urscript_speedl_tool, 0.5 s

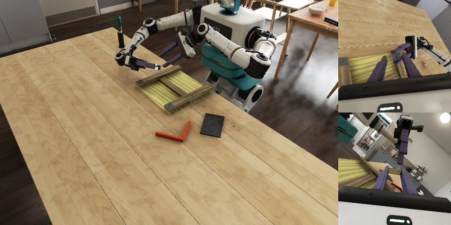R -74 684 1168, 81 -13 -57, -54 -56 -63, 37. L -33 633 1146, -76 64 11, -34 -53 78, 50. Base. Camera 839, 0 65 76, 100 1 0

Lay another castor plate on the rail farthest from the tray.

speedl(in_tool([0.001, 0.003, 0.009, -0.03, 0.03, 0.05]), a=5) # right
rq_move(255) # right
speedl(in_tool([-0.001, 0.005, 0.008, 0.00, 0.01, -0.03]), a=5) # left
rq_move(156) # left
set_base([0.000, 0.000, 0.000])
